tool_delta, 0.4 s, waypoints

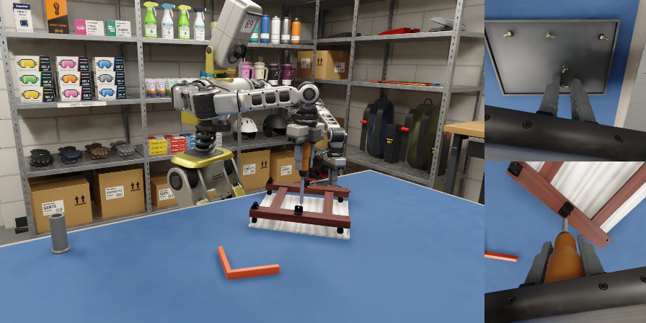R 186 290 1034, 0 100 0, 79 0 61, 35. L 390 492 1470, 0 100 0, -25 0 97, 16. Base. Camera 507, 0 26 96, 100 -1 0

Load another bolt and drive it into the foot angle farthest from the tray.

R500500499500500500466 L500500501500500500494 B500500500
